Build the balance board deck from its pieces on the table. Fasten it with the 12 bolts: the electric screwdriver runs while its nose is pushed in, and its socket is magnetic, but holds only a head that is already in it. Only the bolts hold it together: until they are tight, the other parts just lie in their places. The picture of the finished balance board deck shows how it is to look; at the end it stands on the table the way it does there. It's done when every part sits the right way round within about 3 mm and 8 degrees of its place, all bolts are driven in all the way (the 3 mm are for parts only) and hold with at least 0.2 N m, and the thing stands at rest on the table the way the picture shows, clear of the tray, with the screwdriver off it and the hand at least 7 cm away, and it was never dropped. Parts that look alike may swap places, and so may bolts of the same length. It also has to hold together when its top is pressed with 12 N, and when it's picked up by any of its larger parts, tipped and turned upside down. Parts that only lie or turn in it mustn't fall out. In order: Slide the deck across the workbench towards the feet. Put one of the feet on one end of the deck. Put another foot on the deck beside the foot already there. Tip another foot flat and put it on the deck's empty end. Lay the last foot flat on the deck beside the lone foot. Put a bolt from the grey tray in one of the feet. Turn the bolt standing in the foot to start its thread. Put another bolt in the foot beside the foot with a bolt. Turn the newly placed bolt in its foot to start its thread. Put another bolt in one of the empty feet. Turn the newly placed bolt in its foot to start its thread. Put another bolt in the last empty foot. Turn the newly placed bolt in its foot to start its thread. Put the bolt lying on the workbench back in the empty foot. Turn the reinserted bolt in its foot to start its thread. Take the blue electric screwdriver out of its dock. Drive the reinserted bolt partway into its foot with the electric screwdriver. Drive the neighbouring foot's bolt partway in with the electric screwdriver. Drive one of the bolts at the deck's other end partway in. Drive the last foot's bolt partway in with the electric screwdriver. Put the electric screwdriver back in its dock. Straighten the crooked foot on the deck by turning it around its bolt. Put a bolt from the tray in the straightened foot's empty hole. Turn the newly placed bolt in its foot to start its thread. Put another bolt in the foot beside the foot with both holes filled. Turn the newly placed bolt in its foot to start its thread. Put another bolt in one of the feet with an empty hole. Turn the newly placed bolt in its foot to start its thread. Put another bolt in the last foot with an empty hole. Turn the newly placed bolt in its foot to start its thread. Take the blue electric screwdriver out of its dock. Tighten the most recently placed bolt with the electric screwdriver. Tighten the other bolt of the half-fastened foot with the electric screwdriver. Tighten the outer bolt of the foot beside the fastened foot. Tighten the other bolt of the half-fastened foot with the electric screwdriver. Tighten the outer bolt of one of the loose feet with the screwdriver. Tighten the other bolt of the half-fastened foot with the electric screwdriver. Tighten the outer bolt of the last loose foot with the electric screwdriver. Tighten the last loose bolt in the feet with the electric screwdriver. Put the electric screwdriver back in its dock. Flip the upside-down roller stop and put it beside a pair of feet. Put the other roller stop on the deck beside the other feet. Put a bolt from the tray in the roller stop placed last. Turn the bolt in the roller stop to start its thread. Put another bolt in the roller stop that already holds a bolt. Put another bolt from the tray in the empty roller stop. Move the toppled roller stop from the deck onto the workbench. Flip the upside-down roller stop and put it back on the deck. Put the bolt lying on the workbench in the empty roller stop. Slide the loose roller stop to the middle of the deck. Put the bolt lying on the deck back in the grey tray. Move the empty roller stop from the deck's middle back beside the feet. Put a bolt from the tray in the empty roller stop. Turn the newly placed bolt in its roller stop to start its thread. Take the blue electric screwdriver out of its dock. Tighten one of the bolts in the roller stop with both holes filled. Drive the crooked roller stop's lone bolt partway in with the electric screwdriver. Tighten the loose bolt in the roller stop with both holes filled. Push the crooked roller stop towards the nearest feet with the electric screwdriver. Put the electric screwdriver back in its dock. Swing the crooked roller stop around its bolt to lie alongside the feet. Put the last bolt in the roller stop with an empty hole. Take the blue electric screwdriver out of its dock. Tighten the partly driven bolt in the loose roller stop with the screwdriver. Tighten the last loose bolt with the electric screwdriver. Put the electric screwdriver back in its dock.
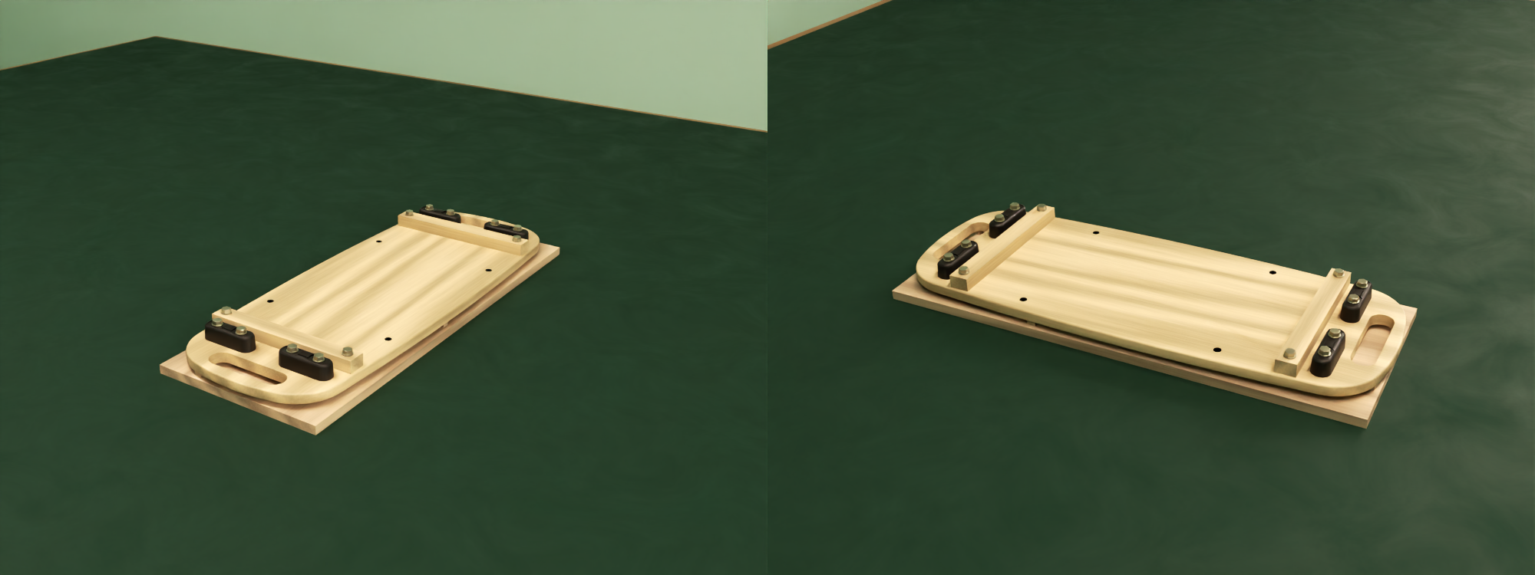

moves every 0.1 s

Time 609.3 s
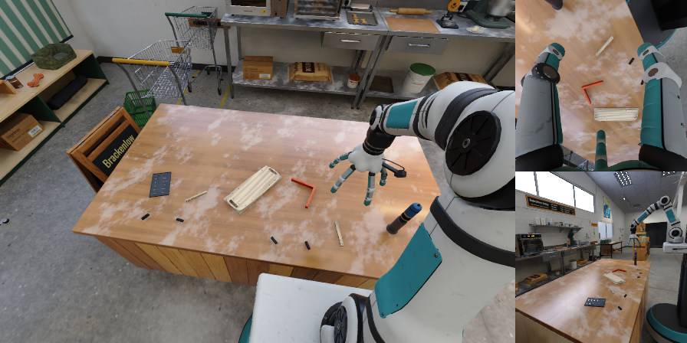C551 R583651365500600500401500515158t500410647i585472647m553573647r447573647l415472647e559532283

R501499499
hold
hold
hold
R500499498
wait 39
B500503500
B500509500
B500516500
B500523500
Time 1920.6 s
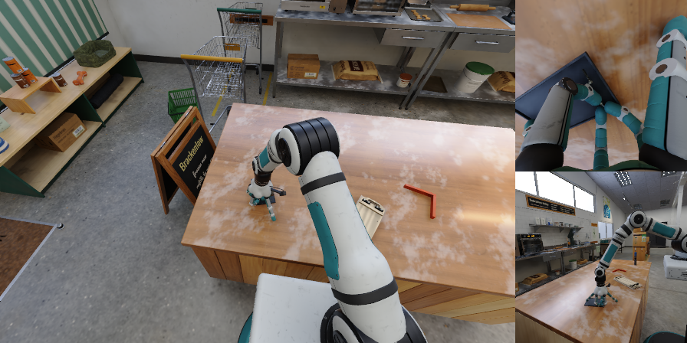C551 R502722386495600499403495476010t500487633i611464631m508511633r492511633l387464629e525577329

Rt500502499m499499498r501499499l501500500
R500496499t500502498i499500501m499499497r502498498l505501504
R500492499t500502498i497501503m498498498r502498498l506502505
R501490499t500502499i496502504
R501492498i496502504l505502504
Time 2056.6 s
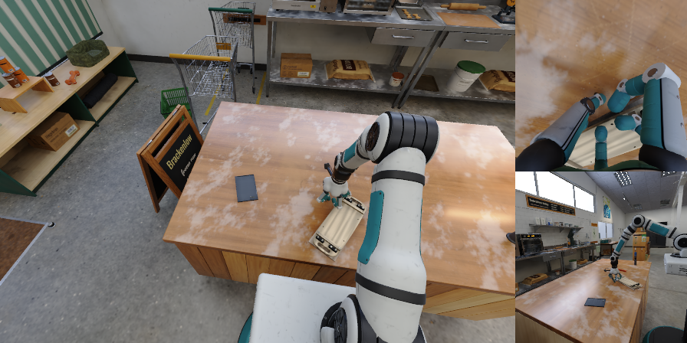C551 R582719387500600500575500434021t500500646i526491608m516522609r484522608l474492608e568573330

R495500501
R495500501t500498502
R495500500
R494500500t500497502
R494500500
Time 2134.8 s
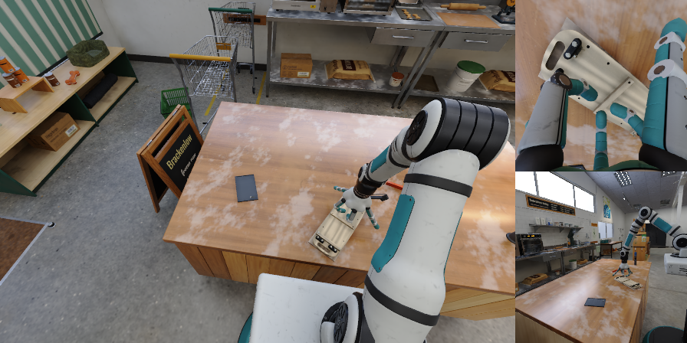C551 R596708365500600500414500449028t500478633i610465632m513518632r487518632l388464630e576558316

R521495520500530500500
R520494520500530500500
R518494518500527500500
R515495515501523500500
R510496510501517500500
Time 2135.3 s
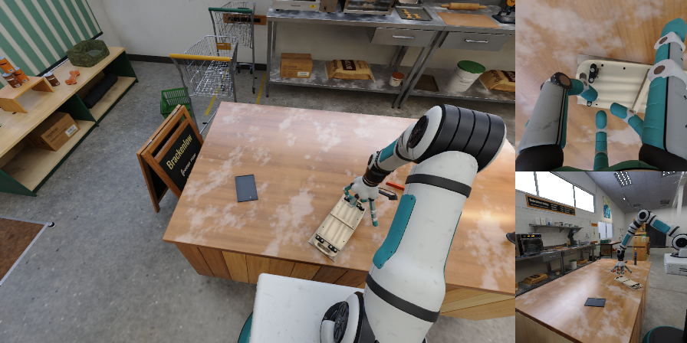C551 R605706375500600500400500495028t500478633i610465632m513518632r487518632l388464630e580562318

R506497506500510500500
R503498503500504500500
hold
hold
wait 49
Rt500501500l500500499
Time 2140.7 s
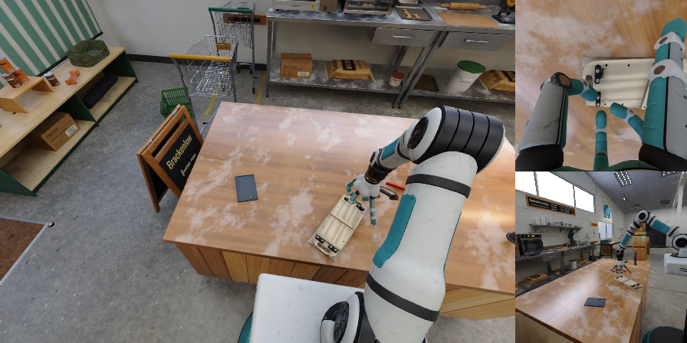C551 R607705377500600500400500508028t500478633i610465632m513518632r487518632l388464630e580563319

Rt500507503i482506510m500501497r500500495l519506511
Rt500513511i446517509m500500487r499501487l555518511
Rt500518513i423525486m500500480r499501480l577525487
Rt500516509i436521466m503503481r497504482l564521466
Rt500509503i465511466m503503491l535511466
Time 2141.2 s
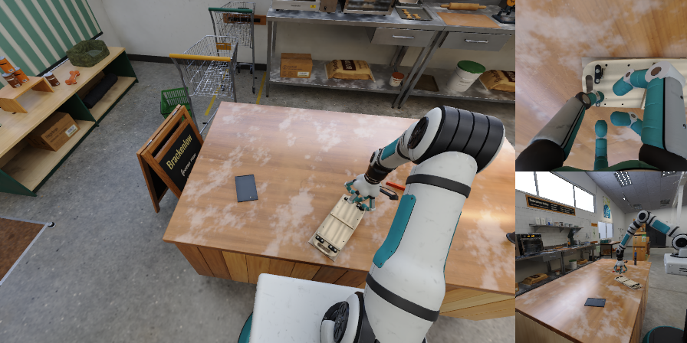C551 R607705377500600500400500508017t500495647i537488627m513518614r487518614l463488628e580563319

Rm503504497r497504495
Rt500502500i497501494m501503497l504501494
Rm501502497r499501499
Ri500500499
R500500499500504500500
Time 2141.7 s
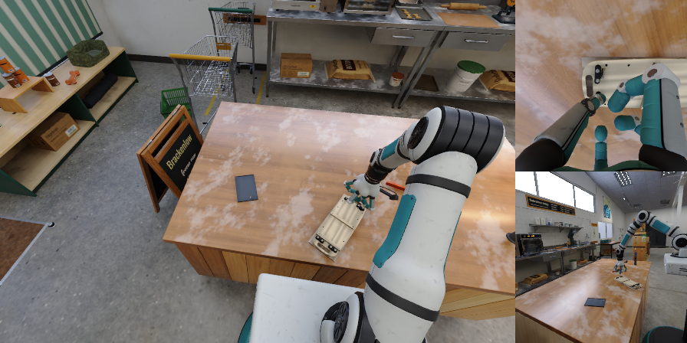C551 R607705377500600500400500509020t500500647i526492609m516522608r484522608l474492609e580563319

R500500498500519500500
R500501498500534499500
R500501498500541499500
R499501498500541500500
R500501498500541500500
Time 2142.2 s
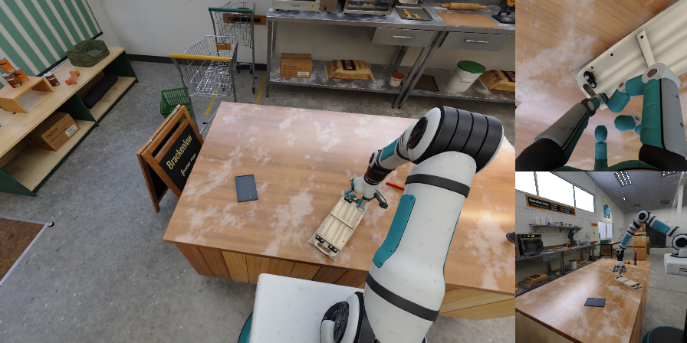C551 R607706377500600500426500567020t500500647i526492608m516522608r484522608l475492609e580563319

R500501497500542500500
R500501497501542500500
R500502497501539500500
R501504498500533500500
R501507498500524500500
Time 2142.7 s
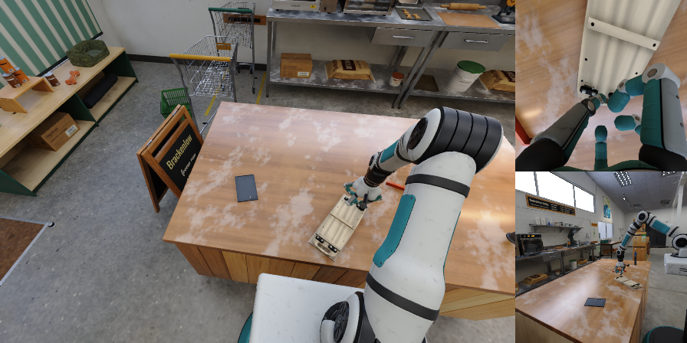C551 R607708376500600500486500599020t500500647i526492608m516522608r484522608l475492609e581564319

R500510498500513500500
R500511499
R500507500
hold
hold
hold
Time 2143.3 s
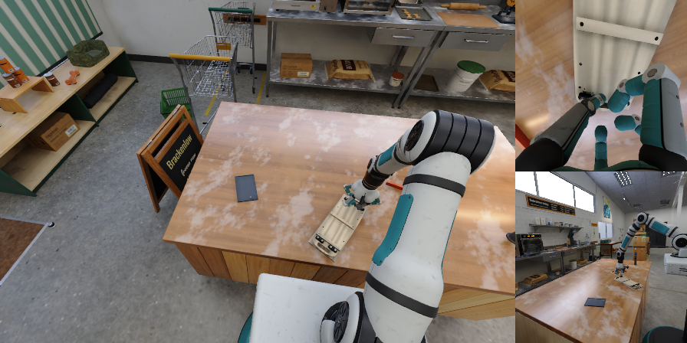C551 R607712376500600500493500600020t500500647i526492608m516522608r484522608l475492609e581567321

hold
hold
R500499498
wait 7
R499501499
R499503499
